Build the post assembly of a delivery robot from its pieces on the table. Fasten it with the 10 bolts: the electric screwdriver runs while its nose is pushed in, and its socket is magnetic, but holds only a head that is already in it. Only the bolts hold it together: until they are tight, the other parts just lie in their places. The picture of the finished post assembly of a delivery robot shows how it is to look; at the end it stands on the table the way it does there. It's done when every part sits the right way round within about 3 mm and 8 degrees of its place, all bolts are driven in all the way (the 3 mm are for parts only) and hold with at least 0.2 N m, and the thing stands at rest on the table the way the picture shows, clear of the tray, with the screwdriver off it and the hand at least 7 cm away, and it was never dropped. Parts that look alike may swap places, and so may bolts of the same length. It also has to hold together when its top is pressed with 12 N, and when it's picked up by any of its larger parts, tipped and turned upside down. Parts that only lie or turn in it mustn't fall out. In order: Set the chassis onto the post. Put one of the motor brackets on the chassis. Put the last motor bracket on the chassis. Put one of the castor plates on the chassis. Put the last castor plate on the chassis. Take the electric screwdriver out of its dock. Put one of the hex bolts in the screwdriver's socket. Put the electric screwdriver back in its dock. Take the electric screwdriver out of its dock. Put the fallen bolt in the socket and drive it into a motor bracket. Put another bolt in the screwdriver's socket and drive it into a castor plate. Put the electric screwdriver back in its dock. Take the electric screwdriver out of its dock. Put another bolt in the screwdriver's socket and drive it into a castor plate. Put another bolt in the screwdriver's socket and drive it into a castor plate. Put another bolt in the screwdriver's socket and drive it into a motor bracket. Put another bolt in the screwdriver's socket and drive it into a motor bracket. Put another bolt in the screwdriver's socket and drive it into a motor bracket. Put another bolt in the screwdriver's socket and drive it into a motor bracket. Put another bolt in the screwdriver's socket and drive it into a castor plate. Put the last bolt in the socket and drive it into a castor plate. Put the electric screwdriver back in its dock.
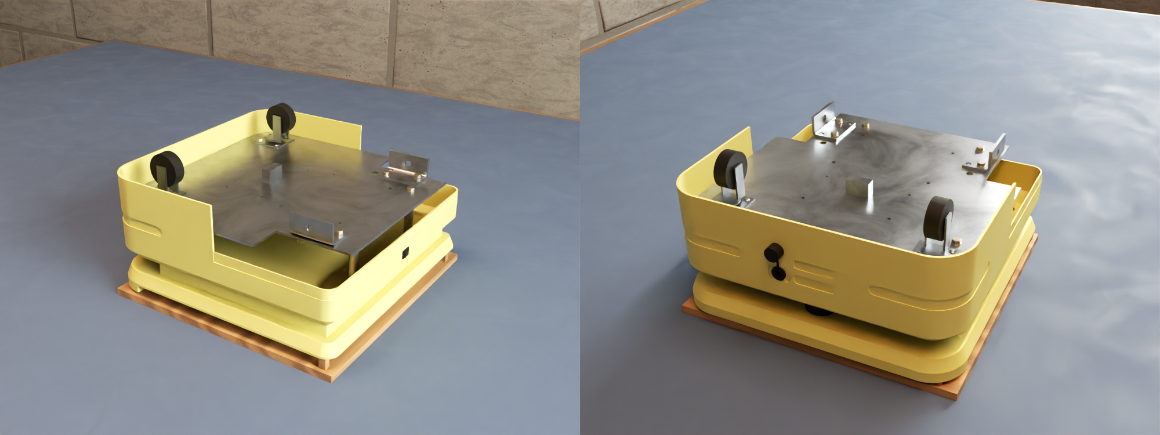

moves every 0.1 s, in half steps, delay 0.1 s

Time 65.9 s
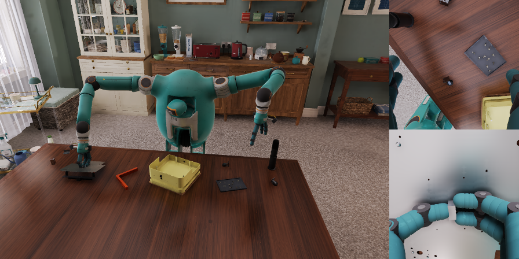C527 R341722557497595468508533594002t500488628i512507630m488507629e345620634 L585664544500600500440500420126t500575645i512426647m488426647e619599611

R500494497
R500488497
R500478497
R500468497
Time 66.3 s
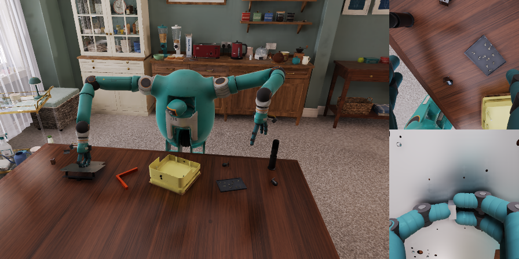C527 R341722557498595468508532594002t500488629i512507630m488508630e345619634 L585664544500600500440500420126t500575645i512426647m488426647e619599611

R500462500i500484489
R501470501
R501480501
hold
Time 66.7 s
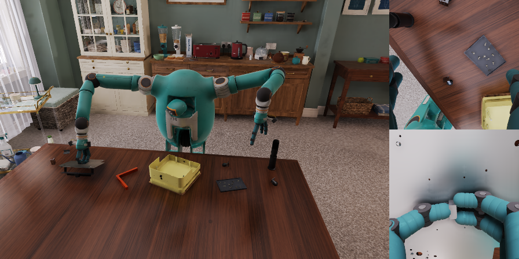C527 R341715557497594467508533594002t500488629i512508631m488508631e345616636 L585664544500600500440500420126t500575645i512426647m488426647e619599611

Rt500516488
hold
hold
hold
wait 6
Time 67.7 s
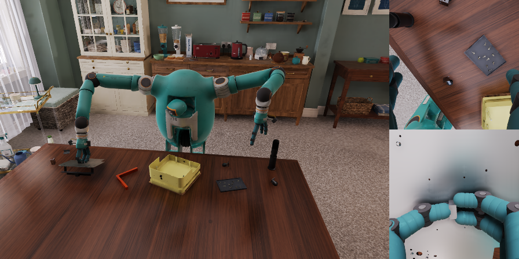C527 R341715557498594467508533594002t500488629i512508631m488508631e345615636 L585664544500600500440500420126t500575645i512426647m488426647e619599611

hold
hold
Ri500484488
hold
hold
hold
hold
Rt500516489
hold
Rm500484489
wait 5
E508506
E532522
E565544
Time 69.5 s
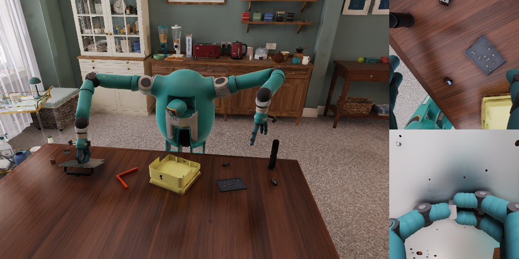C527 R341715557498594467508533594002t500489629i512508631m488508631e345615636 L585664544500600500440500420126t500575645i512426647m488426647e619599611

E596564
E612576
E611575
E591561
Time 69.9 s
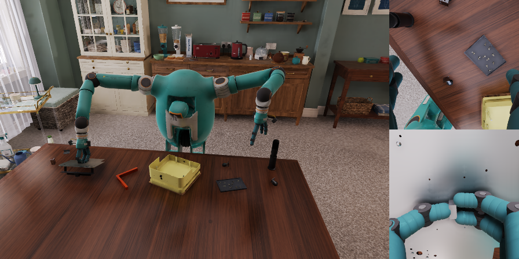C527 R341715557498594467508533594002t500489629i512508631m488508631e345615636 L585664544500600500440500420126t500575645i512426647m488426647e619599611

E557538
hold
hold
hold
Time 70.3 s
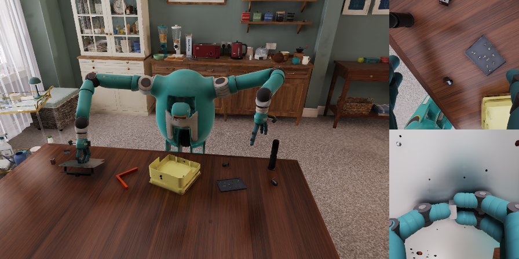C527 R341715557498594467508533594002t500489629i512508631m488508631e345615636 L585664544500600500440500420126t500575645i512426647m488426647e619599611

Ri500483487
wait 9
Rt500516490
hold
hold
R500486502
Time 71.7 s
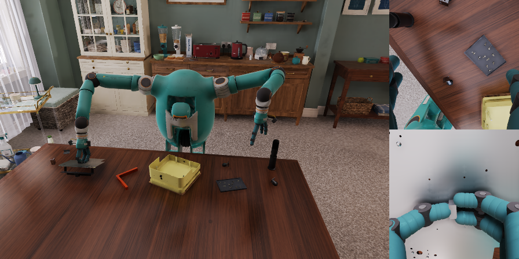C527 R341715557498594467508533594002t500489629i512508631m488508631e345615636 L585664544500600500440500420126t500575645i512426647m488426647e619599611

R502474500
R516450498500502500500
R534430498502504500500
R548418494504504498500
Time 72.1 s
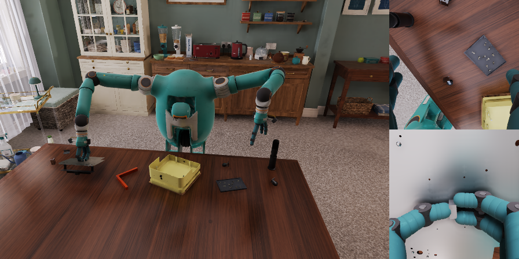C527 R342710557497595468508533594002t500489630i512508631m488508631e345612638 L585664544500600500440500420126t500575645i512426647m488426647e619599611

R555418491506504497500
R563422490506506497500
R567426490506506497500
R573434489506506497500
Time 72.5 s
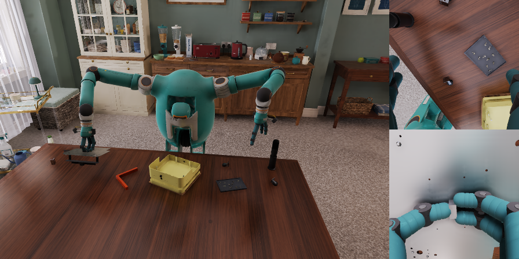C527 R354693555498596471513529595002t500489630i512508631m488508631e346606640 L585664544500600500440500420126t500575645i512426647m488426647e619599611

R581442486506506497500
R589458487508506497500
R593470489508508497500
R598484490507508495500e505522439
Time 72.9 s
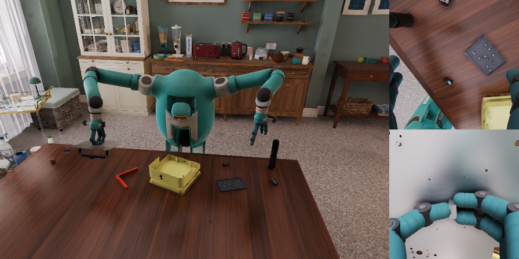C527 R371681553498597476518524595002t500489630i512508631m488508631e347607635 L585664544500600500440500420126t500575645i512426647m488426647e619599611

R600492490507508495500
R599498488508508497500
R599494484508508497500
R599494484508508497500e530526412
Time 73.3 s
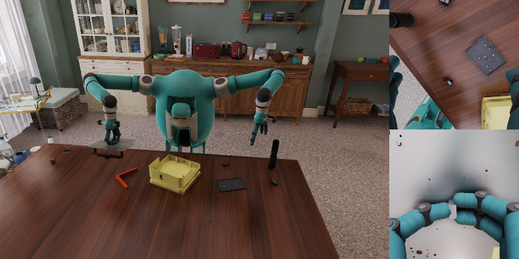C527 R393679550499598482524518595002t500489630i512507631m488508631e348613620 L585664544500600500440500420126t500575645i512426647m488426647e619599611

R597494484508510497500
R597494484508510497500
R601496486508508497500
R599494486508508497500
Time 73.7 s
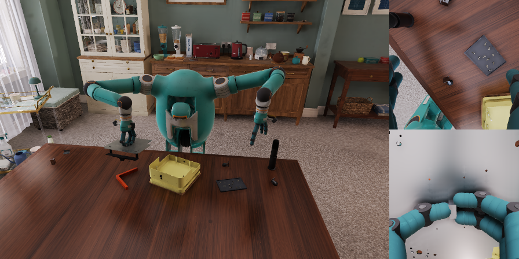C527 R415679547500599488532512594002t500489630i512507631m488507631e356619600 L585664544500600500440500420126t500575645i512426647m488426647e619599611

R599494488508508497500e565510422
R600496490508508499500
R597498488508508499500
R595502489508508497500
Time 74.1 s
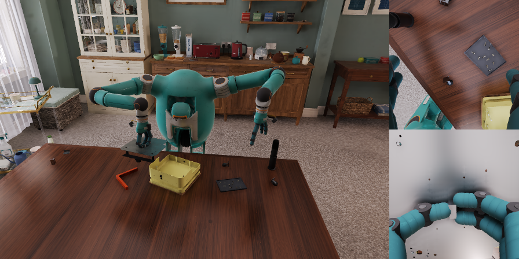C527 R437679544501600494538506592002t500489630i512507631m488507631e370623582 L585664544500600500440500420126t500575645i512426647m488426647e619599611

R597502488508508497500
R597504488508508499500
R595504489506508499500
R579508489506508497500
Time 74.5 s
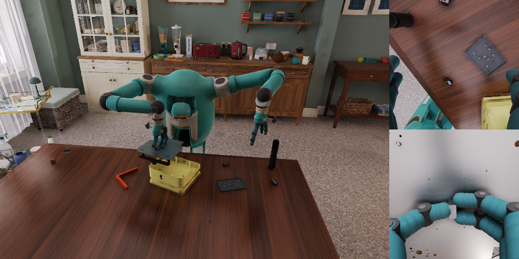C527 R458680542501600501543499590002t500489630i512507631m488507631e388626570 L585664544500600500440500420126t500575645i512426647m488426647e619599611

R555518491504506498500
R530522494
R510516499
R500508500
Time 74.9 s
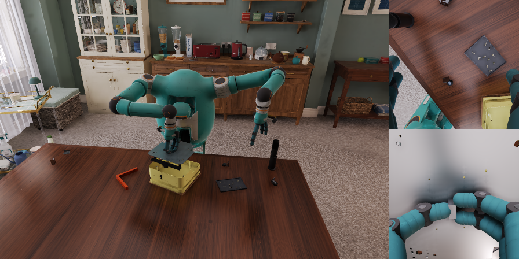C527 R471685540502600504547496588001t500488630i512507631m488507631e400629565 L585664544500600500440500420126t500575645i512426647m488426647e619599611

R498500502500500500500
hold
hold
hold
